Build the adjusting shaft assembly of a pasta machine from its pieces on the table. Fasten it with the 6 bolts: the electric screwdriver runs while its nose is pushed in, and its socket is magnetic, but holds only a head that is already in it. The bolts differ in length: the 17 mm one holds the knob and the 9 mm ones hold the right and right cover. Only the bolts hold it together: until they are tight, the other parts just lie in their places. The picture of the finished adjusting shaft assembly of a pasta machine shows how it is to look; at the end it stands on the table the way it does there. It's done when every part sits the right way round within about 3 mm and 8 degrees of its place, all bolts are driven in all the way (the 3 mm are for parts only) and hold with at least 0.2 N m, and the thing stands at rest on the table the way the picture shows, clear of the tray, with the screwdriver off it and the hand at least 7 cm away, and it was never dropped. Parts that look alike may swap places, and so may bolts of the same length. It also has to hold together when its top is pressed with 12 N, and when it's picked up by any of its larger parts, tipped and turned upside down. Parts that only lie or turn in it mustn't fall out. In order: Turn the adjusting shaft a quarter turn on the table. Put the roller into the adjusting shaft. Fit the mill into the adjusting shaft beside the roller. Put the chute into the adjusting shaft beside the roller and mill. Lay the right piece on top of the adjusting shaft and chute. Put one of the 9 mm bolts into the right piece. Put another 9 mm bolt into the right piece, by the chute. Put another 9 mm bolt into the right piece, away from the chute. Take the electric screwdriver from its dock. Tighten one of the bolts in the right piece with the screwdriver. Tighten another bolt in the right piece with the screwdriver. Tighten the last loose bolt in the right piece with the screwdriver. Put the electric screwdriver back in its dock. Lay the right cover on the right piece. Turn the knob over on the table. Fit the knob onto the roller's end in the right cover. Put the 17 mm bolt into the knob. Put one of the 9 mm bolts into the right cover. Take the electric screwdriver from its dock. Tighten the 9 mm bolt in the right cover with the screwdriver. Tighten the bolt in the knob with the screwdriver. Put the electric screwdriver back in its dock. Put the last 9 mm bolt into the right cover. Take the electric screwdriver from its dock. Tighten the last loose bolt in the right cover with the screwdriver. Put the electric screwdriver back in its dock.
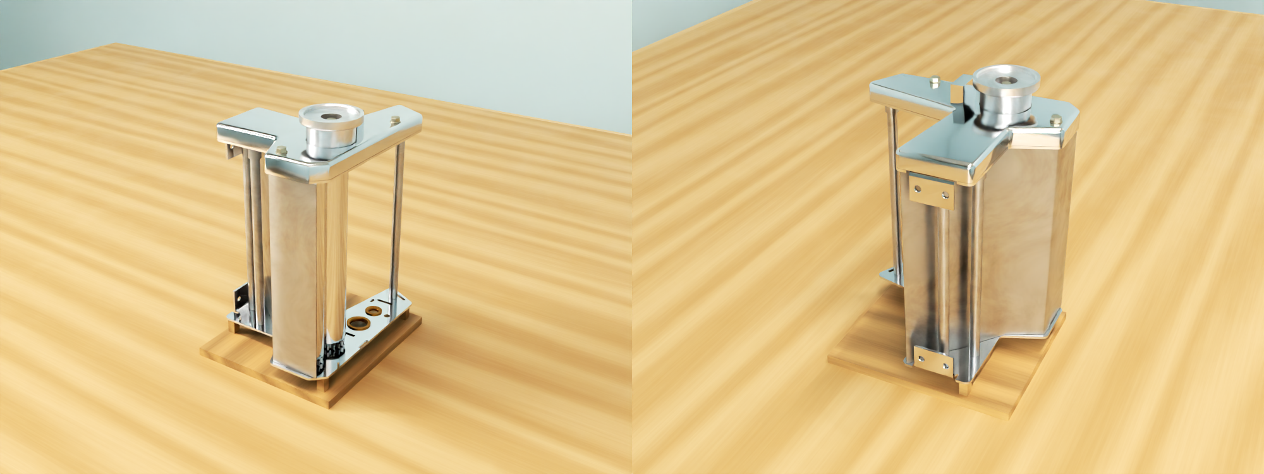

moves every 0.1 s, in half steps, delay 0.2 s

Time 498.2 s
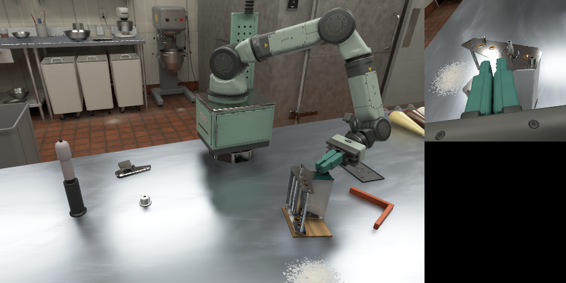C526 R577602418418528449447499585006e596515479

hold
hold
R500498500
R500494500
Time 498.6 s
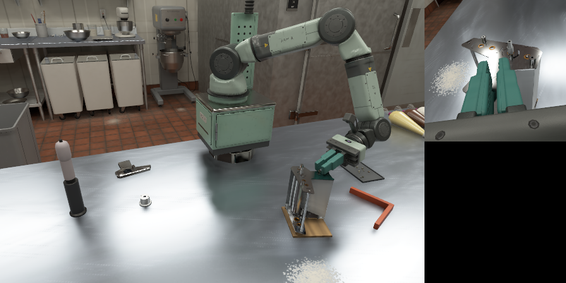C526 R577602418418528449447499585011e596515479

R497484500
R497476500
R500472500
R502472499
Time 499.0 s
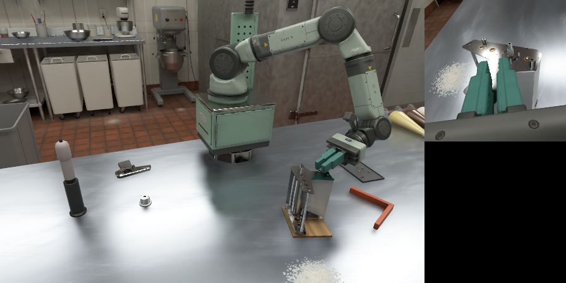C526 R577600418418528449447499585011e596514480

R502474499
R500482500
R500488500
hold
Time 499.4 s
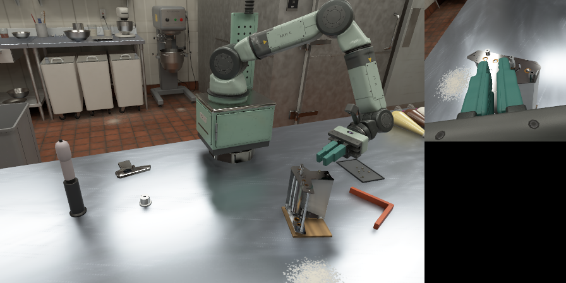C526 R577594418418528449447499585011e594509481

hold
hold
hold
hold
hold
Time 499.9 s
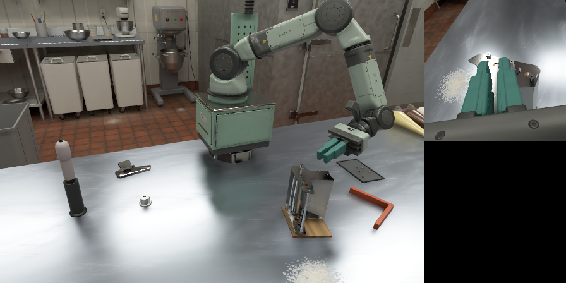C526 R577593418418528450447499585011e593508481

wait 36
R500500500500500500513
R500500503499500498500
R502500509498504494500
R506498513495508491500
R510496521491512487500
R510496528489516481500
